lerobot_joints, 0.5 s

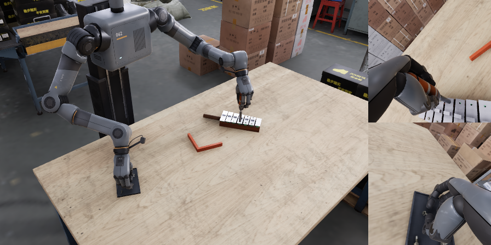R joints -9 40 -24 105 -5 -68 94, 480 -371 13, 11 10 -99, 58 -81 -1, 3, tips 17 33 108, 25 60 109, 6 44 75, -13 40 66. L joints 19 47 -20 103 52 -66 -1, 601 267 154, -2 1 -100, -87 50 2, 21, tips 17 -27 123, 25 -63 125, 6 -65 124, -14 -43 56. Torso joints 703. Base. Camera 1245 -891 991, -53 60 -59, 75 66 -1
{"right_j1.pos": -9.0, "right_j2.pos": 40.2, "right_j3.pos": -23.8, "right_j4.pos": 104.8, "right_j5.pos": -4.5, "right_j6.pos": -68.4, "right_j7.pos": 93.7, "right_grip.pos": 3, "right_thumb_x.pos": 17.2, "right_thumb_y.pos": 32.8, "right_thumb_z.pos": 107.6, "right_index_x.pos": 25.1, "right_index_y.pos": 60.0, "right_index_z.pos": 109.3, "right_middle_x.pos": 5.6, "right_middle_y.pos": 44.0, "right_middle_z.pos": 74.9, "right_ring_x.pos": -13.1, "right_ring_y.pos": 39.9, "right_ring_z.pos": 66.3, "left_j1.pos": 18.7, "left_j2.pos": 46.9, "left_j3.pos": -19.6, "left_j4.pos": 103.0, "left_j5.pos": 51.9, "left_j6.pos": -65.6, "left_j7.pos": -1.1, "left_grip.pos": 22, "left_thumb_x.pos": 16.8, "left_thumb_y.pos": -26.9, "left_thumb_z.pos": 123.2, "left_index_x.pos": 25.0, "left_index_y.pos": -63.4, "left_index_z.pos": 124.8, "left_middle_x.pos": 5.6, "left_middle_y.pos": -65.3, "left_middle_z.pos": 124.2, "left_ring_x.pos": -13.6, "left_ring_y.pos": -42.7, "left_ring_z.pos": 56.2, "t1.pos": 702.7, "forward.pos": 0.0, "left.pos": 0.0, "turn_left.pos": 0.0}

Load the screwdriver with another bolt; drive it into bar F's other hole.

{"right_j1.pos": -11.1, "right_j2.pos": 39.3, "right_j3.pos": -22.1, "right_j4.pos": 103.3, "right_j5.pos": -3.7, "right_j6.pos": -61.8, "right_j7.pos": 95.5, "right_grip.pos": 3, "right_thumb_x.pos": 17.2, "right_thumb_y.pos": 32.8, "right_thumb_z.pos": 108.0, "right_index_x.pos": 25.4, "right_index_y.pos": 60.0, "right_index_z.pos": 109.3, "right_middle_x.pos": 5.6, "right_middle_y.pos": 44.1, "right_middle_z.pos": 74.3, "right_ring_x.pos": -13.3, "right_ring_y.pos": 39.9, "right_ring_z.pos": 65.7, "left_j1.pos": 18.7, "left_j2.pos": 46.8, "left_j3.pos": -19.6, "left_j4.pos": 103.0, "left_j5.pos": 51.9, "left_j6.pos": -65.6, "left_j7.pos": -1.1, "left_grip.pos": 6, "left_thumb_x.pos": 21.0, "left_thumb_y.pos": -59.8, "left_thumb_z.pos": 109.8, "left_index_x.pos": 23.9, "left_index_y.pos": -47.8, "left_index_z.pos": 119.5, "left_middle_x.pos": 5.6, "left_middle_y.pos": -49.3, "left_middle_z.pos": 117.1, "left_ring_x.pos": -13.4, "left_ring_y.pos": -42.3, "left_ring_z.pos": 56.3, "t1.pos": 702.7, "forward.pos": 0.0, "left.pos": 0.0, "turn_left.pos": 0.0}
